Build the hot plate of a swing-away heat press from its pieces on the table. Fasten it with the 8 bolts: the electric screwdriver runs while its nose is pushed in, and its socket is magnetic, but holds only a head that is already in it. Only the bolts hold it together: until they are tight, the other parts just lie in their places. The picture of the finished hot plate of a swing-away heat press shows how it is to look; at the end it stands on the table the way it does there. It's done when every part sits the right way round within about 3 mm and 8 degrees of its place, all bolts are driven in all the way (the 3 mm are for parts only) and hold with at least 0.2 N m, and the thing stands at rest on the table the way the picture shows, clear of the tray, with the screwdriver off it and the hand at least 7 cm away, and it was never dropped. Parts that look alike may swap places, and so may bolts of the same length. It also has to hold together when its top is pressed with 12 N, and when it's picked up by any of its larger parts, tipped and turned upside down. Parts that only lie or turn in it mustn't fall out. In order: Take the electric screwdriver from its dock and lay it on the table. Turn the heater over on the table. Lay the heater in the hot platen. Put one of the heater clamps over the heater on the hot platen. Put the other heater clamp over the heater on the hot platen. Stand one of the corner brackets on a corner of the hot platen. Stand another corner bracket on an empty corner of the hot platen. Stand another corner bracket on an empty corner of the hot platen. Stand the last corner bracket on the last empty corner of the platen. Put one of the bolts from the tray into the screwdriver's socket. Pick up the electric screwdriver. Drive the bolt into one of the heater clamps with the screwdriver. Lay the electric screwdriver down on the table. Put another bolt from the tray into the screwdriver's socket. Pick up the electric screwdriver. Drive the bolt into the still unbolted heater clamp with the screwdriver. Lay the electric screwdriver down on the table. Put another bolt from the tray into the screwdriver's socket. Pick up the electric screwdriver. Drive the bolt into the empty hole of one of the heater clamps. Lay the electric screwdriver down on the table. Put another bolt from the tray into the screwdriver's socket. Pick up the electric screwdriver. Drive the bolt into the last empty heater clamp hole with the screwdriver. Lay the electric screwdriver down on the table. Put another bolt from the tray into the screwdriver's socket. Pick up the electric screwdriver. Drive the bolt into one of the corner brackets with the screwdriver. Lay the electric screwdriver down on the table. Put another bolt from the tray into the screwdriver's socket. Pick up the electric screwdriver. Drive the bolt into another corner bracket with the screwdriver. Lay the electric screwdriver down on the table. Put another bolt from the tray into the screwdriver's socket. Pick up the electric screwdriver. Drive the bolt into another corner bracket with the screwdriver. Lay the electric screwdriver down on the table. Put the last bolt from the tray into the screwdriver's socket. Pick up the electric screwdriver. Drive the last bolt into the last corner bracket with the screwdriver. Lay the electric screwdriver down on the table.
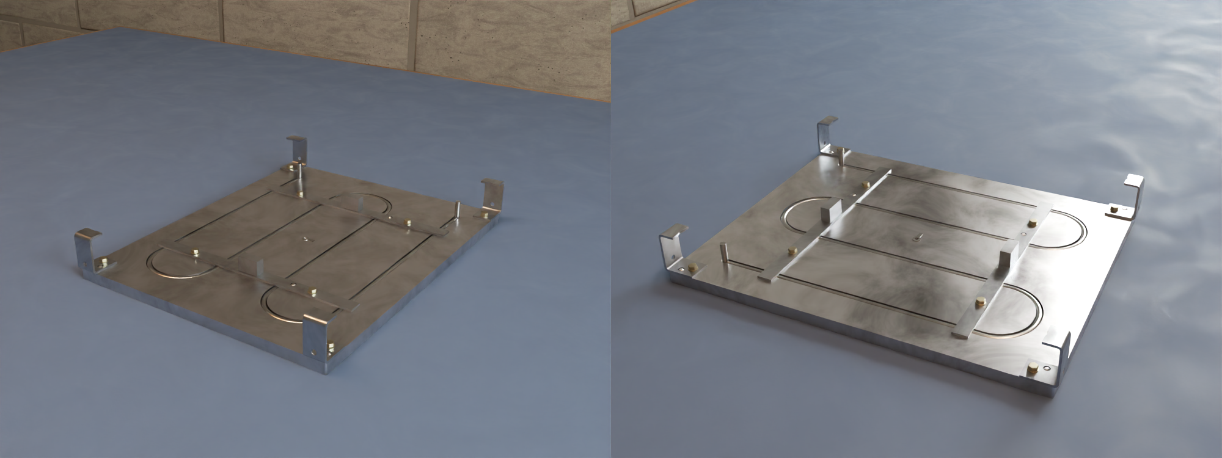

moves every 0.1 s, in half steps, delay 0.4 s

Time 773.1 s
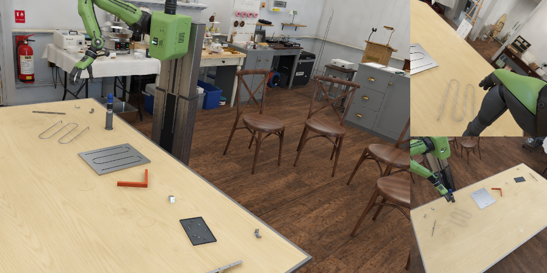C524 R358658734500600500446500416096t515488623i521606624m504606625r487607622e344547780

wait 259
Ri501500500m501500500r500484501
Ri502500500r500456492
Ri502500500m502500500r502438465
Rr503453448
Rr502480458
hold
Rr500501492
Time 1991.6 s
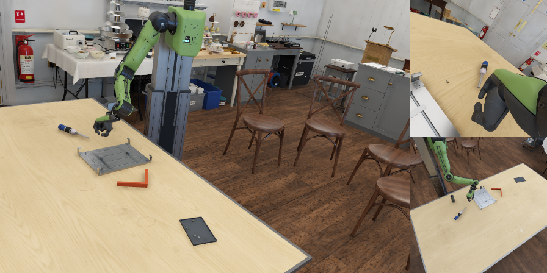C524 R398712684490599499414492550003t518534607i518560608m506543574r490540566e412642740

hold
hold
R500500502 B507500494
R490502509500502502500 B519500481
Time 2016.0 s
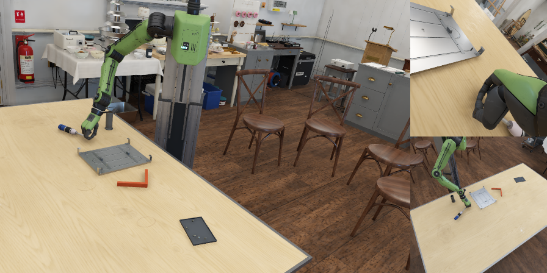C524 R380722693495599514456510411000t518539606i520552608m506545564r490542557e392620760

R493502503
R493502503
hold
R496500501500498500500
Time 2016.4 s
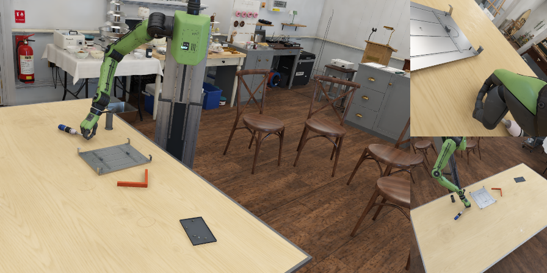C524 R379722693495599513456510411000t518539606i520552608m506545564r490542557e392619760

R498500502
R498502502
hold
R498502502
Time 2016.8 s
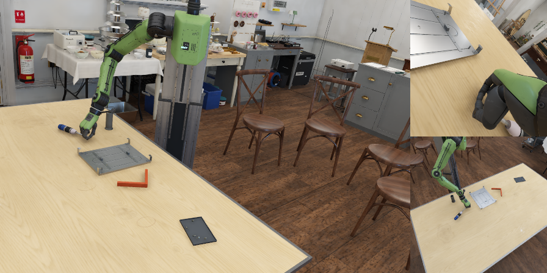C524 R378723694495599513456510411000t518539606i520552608m506545564r490542557e392619759

R498502502
R498504502498500498500
R498504502495500495500
R498500502491502490500
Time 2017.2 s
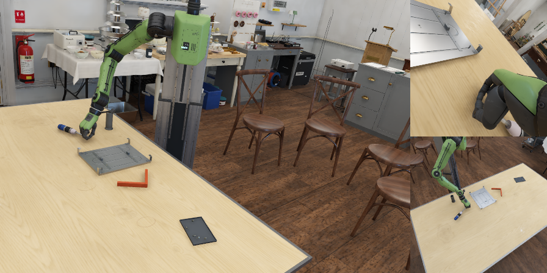C524 R377723694495599513457510410000t518539606i520552608m506545564r490542557e392619759

R496498501486502485500
R496498501485500483500
R494498499485500483500
R493498495488502488500
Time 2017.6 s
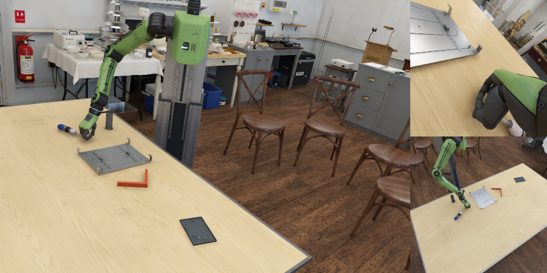C524 R377724694497599511457509410000t518539606i520552608m506545564r490542557e392619759

R493498493491502492500
R495498491
R496500489496500499500
R496500489
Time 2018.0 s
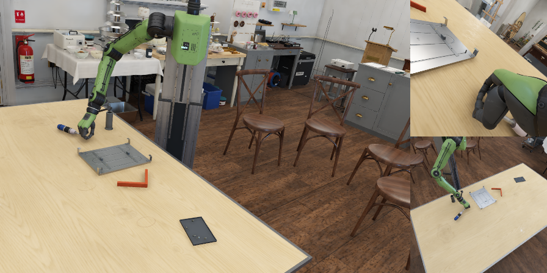C524 R377723693508600501457504410000t518539606i520552608m506545564r490542557e390617760

R495500491498500502500
R495500491
R495500491
R497500493
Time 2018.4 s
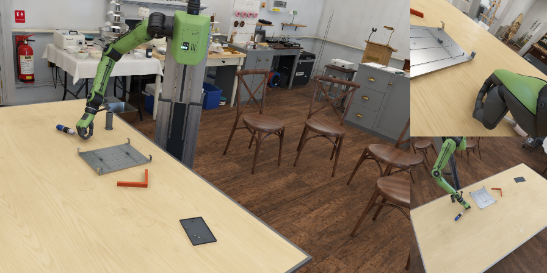C524 R376723692510599497457502410000t518539606i520552608m506545564r490542557e390618759

R497500495498500500500
R497500495
hold
hold
